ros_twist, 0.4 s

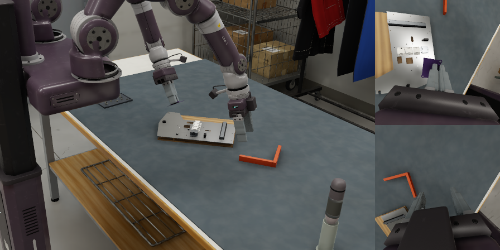R 483 -330 187, 13 -21 -97, -85 -53 0, 64. L 480 60 156, 4 -53 -85, -87 -44 24, 5. Base. Camera -418 -1230 845, 53 71 -45, 81 -59 2

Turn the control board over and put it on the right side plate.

right_twist: {linear: {x: 0.000, y: 0.000, z: 0.000}, angular: {x: 0.00, y: 0.00, z: 0.00}}
right_gripper: {position: 0.064}
left_twist: {linear: {x: 0.011, y: -0.006, z: -0.022}, angular: {x: 0.17, y: -0.56, z: -1.01}}
left_gripper: {position: 0.005}
cmd_vel: {linear: {x: 0.000, y: 0.000}, angular: {z: 0.000}}
